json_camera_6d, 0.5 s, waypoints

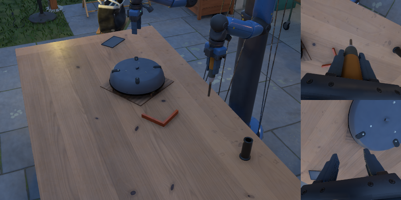R -77 -393 1958, 0 81 59, -27 56 -78, 60. L 282 -139 1603, -3 83 56, 54 49 -69, 34. Base. Camera 1855, -1 -81 -59
{"right": {"position": [-0.077, -0.393, 1.958], "rotation": [0.961, 0.161, -0.223, -0.275, 0.563, -0.779], "gripper": 0.060}, "left": {"position": [0.282, -0.139, 1.603], "rotation": [0.840, -0.286, 0.461, 0.541, 0.486, -0.686], "gripper": 0.034}, "base": [0.000, 0.000, 0.000]}

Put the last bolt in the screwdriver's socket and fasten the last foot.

{"right": {"position": [-0.044, -0.329, 1.938], "rotation": [0.729, 0.446, -0.519, -0.680, 0.558, -0.476], "gripper": 0.038}, "left": {"position": [0.282, -0.140, 1.602], "rotation": [0.840, -0.285, 0.461, 0.541, 0.486, -0.686], "gripper": 0.022}, "base": [0.000, 0.000, 0.000]}
